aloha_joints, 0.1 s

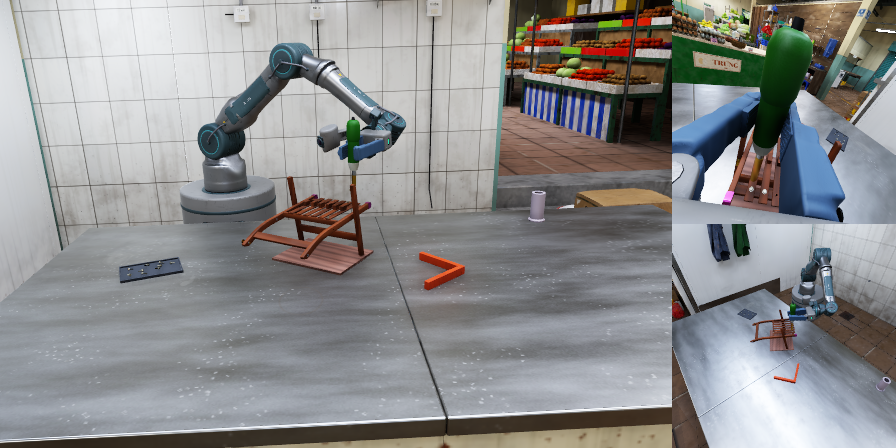R joints -57 45 81 -85 88 -54, 588 399 268, 82 -56 -10, -57 -82 0, 25. Torso joints 55. Base. Camera 1924 324 534, -95 3 -32, 5 100 -3
[-0.990, 0.780, 1.413, -1.482, 1.535, -0.949, 0.28, 0.055, 0.000, 0.000, 0.000]

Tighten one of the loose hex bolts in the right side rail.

[-0.996, 0.785, 1.416, -1.478, 1.539, -0.940, 0.00, 0.055, 0.000, 0.000, 0.000]
